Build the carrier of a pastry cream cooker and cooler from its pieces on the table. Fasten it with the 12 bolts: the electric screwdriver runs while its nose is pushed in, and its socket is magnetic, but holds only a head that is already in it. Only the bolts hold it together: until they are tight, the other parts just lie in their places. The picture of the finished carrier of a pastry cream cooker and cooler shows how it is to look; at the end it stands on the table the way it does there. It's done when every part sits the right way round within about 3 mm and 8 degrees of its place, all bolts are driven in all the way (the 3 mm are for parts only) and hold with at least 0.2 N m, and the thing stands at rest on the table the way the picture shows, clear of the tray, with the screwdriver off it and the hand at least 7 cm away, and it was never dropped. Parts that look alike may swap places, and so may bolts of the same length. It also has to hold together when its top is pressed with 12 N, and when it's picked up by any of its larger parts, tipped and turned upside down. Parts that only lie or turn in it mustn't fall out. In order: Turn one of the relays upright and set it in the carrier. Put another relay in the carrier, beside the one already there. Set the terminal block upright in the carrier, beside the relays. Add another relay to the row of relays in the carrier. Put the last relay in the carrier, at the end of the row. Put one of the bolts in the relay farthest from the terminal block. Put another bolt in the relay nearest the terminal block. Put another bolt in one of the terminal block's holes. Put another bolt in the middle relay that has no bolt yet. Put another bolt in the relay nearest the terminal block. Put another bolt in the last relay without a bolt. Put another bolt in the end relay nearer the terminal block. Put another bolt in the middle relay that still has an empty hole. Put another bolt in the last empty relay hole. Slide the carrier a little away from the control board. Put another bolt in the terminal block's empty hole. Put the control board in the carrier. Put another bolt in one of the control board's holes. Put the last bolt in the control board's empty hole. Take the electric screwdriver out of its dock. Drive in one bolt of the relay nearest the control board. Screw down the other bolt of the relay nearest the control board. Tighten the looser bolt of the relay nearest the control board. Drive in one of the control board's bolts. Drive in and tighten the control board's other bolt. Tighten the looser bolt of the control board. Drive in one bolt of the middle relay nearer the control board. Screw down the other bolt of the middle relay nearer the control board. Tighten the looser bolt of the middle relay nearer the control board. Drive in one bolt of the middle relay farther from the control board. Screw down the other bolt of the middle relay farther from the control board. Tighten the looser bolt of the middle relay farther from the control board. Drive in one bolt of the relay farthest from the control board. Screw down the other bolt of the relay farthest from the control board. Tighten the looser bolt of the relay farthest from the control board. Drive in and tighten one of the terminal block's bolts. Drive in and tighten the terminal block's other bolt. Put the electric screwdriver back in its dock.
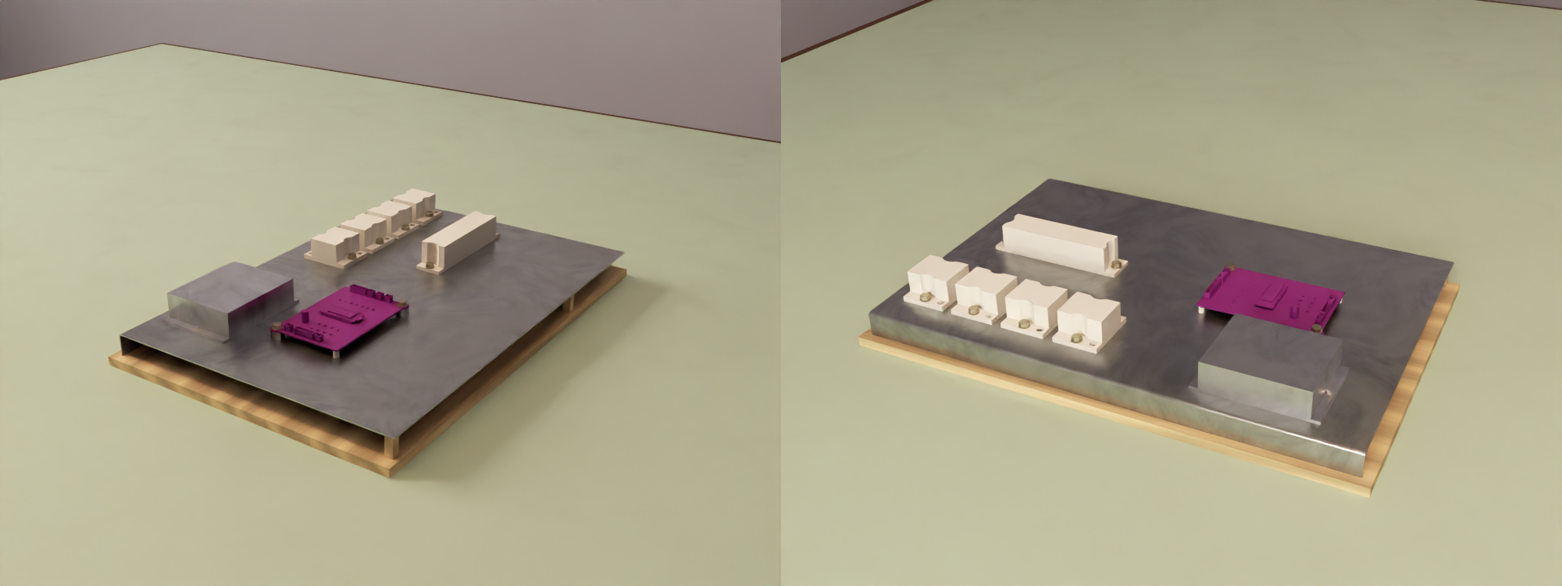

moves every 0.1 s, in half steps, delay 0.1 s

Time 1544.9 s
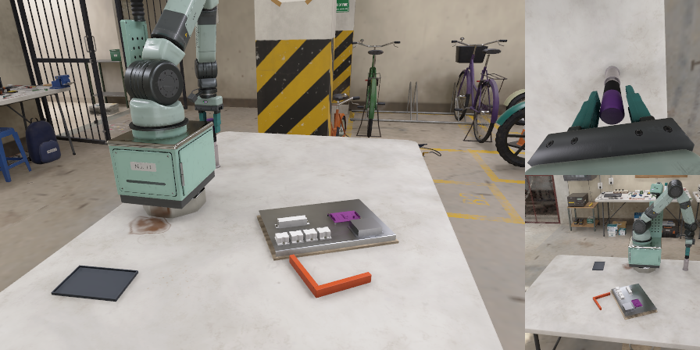C522 R444590590500600499406500535047e451461552

R498430499
R500438500
R502450501
R502460501
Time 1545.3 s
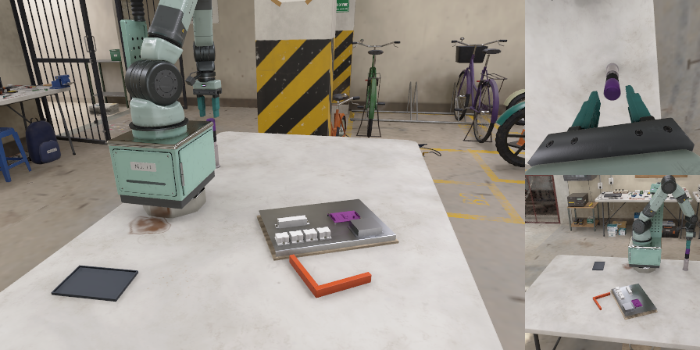C522 R444575590500600500406501535047e449454540

R503472499
R501484498
R501492498
hold
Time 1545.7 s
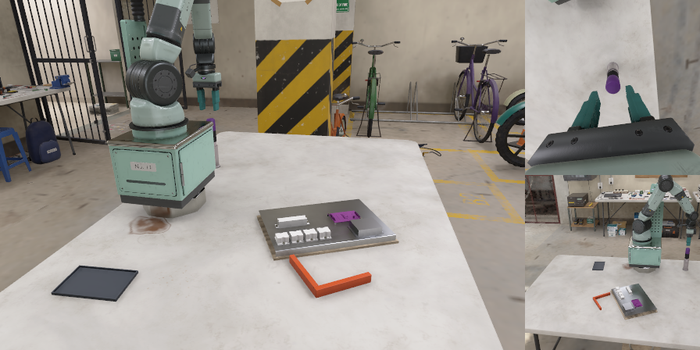C522 R444570590500600499406500535047e447451536

hold
hold
hold
hold
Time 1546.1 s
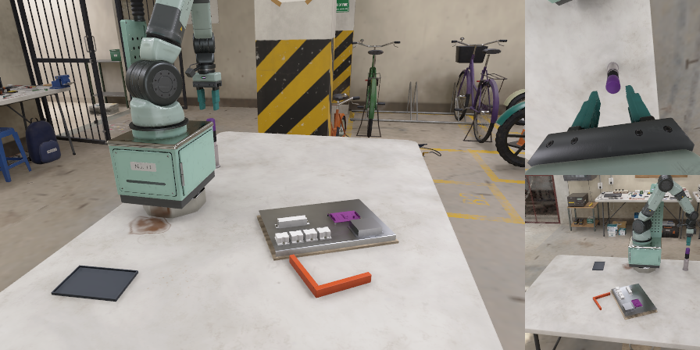C522 R444570590500600499406500535047e447451535

hold
hold
hold
hold
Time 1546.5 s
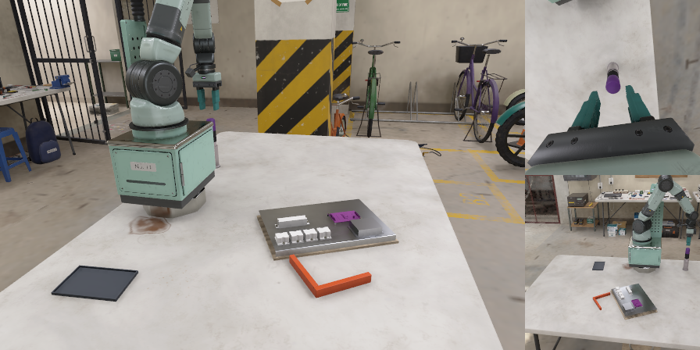C522 R444570590500600499406500535047e447451535

done
